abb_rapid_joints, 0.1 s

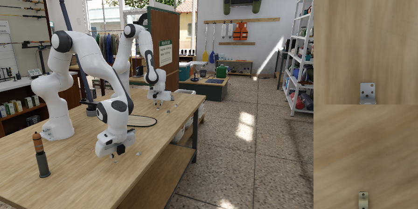R joints 0 30 -13 123 14 44 0, 557 -478 45, -24 11 -97, 42 91 0, 28. L joints -15 15 25 155 46 12 56, 435 299 49, 1 -26 -97, -100 -4 1, 34. Camera 1134 -1221 605, -40 86 -32, 91 42 -2
T_ROB_R: MoveAbsJ [-0.3,30.2,-13.3,122.7,14.2,43.6,0.4], vmax, fine, tool0;
T_ROB_R: g_MoveTo 28.2;
T_ROB_L: MoveAbsJ [-14.5,14.5,24.7,155.5,46.3,12.3,56.2], vmax, fine, tool0;
T_ROB_L: g_MoveTo 33.9;

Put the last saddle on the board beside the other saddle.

T_ROB_R: MoveAbsJ [-0.5,30.8,-13.2,122.5,14.4,43.2,0.2], vmax, fine, tool0;
T_ROB_R: g_MoveTo 25.3;
T_ROB_L: MoveAbsJ [-14.6,14.5,24.7,155.5,46.4,12.3,56.2], vmax, fine, tool0;
